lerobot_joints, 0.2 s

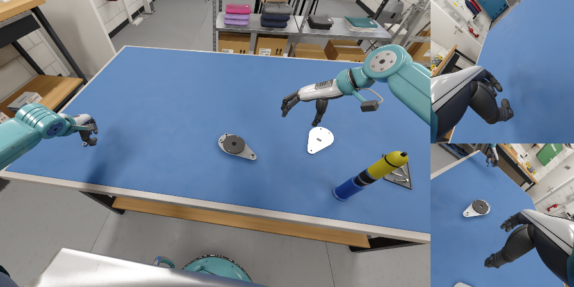R joints 79 39 -64 74 96 -69 -44, 596 -192 908, 1 0 -100, 34 94 0, 80, tips 16 1 126, 21 95 126, 4 97 125. L joints 11 66 -10 100 38 -59 49, 487 512 797, 0 0 -100, -89 -46 0, 12, tips 18 -28 106, 17 -66 108, 7 -44 74. Torso joints 254. Base. Head 9 53. Camera 163 12 1299, 59 10 -80, 16 -99 0
{"right_j1.pos": 79.4, "right_j2.pos": 39.0, "right_j3.pos": -63.9, "right_j4.pos": 73.7, "right_j5.pos": 95.7, "right_j6.pos": -69.3, "right_j7.pos": -43.6, "right_grip.pos": 83, "right_thumb_x.pos": 15.5, "right_thumb_y.pos": 0.8, "right_thumb_z.pos": 125.7, "right_index_x.pos": 21.0, "right_index_y.pos": 94.8, "right_index_z.pos": 126.5, "right_middle_x.pos": 4.1, "right_middle_y.pos": 96.9, "right_middle_z.pos": 125.2, "left_j1.pos": 11.0, "left_j2.pos": 66.3, "left_j3.pos": -10.4, "left_j4.pos": 99.6, "left_j5.pos": 37.7, "left_j6.pos": -59.0, "left_j7.pos": 48.9, "left_grip.pos": 13, "left_thumb_x.pos": 17.5, "left_thumb_y.pos": -27.8, "left_thumb_z.pos": 106.0, "left_index_x.pos": 17.5, "left_index_y.pos": -66.2, "left_index_z.pos": 107.6, "left_middle_x.pos": 6.6, "left_middle_y.pos": -43.7, "left_middle_z.pos": 73.9, "t1.pos": 253.8, "forward.pos": 0.0, "left.pos": 0.0, "turn_left.pos": 0.0, "pan.pos": 9.2, "tilt.pos": 53.3}

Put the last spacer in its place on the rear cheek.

{"right_j1.pos": 79.4, "right_j2.pos": 39.0, "right_j3.pos": -63.9, "right_j4.pos": 73.7, "right_j5.pos": 95.7, "right_j6.pos": -69.4, "right_j7.pos": -43.6, "right_grip.pos": 84, "right_thumb_x.pos": 15.5, "right_thumb_y.pos": 0.8, "right_thumb_z.pos": 125.6, "right_index_x.pos": 21.0, "right_index_y.pos": 94.8, "right_index_z.pos": 126.4, "right_middle_x.pos": 4.1, "right_middle_y.pos": 97.4, "right_middle_z.pos": 125.2, "left_j1.pos": 7.3, "left_j2.pos": 69.3, "left_j3.pos": -7.3, "left_j4.pos": 93.3, "left_j5.pos": 42.5, "left_j6.pos": -53.5, "left_j7.pos": 45.8, "left_grip.pos": 13, "left_thumb_x.pos": 17.5, "left_thumb_y.pos": -27.6, "left_thumb_z.pos": 106.0, "left_index_x.pos": 17.5, "left_index_y.pos": -66.2, "left_index_z.pos": 107.6, "left_middle_x.pos": 6.6, "left_middle_y.pos": -43.7, "left_middle_z.pos": 74.0, "t1.pos": 253.8, "forward.pos": 0.0, "left.pos": 0.1, "turn_left.pos": 0.0, "pan.pos": 9.2, "tilt.pos": 53.3}
